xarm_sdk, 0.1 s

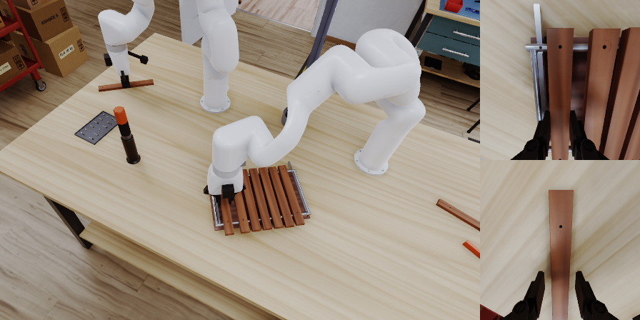R 154 -710 37, 0 0 -100, 73 69 0, 43. L 487 -72 58, 1 1 -100, -58 82 0, 25. Camera 958 134 887, -59 -21 -78, -42 90 8
right.set_servo_cartesian([153.9, -710.3, 37.2, -179.9, 0.2, 133.4])
right.set_gripper_position(414)
left.set_servo_cartesian([486.8, -71.7, 57.7, 179.8, 0.6, -144.7])
left.set_gripper_position(242)

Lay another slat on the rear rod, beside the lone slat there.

right.set_servo_cartesian([153.0, -709.3, 26.8, -179.9, 0.1, 133.4])
right.set_gripper_position(32)
left.set_servo_cartesian([486.8, -71.7, 56.7, 179.9, 0.6, -144.6])
left.set_gripper_position(378)
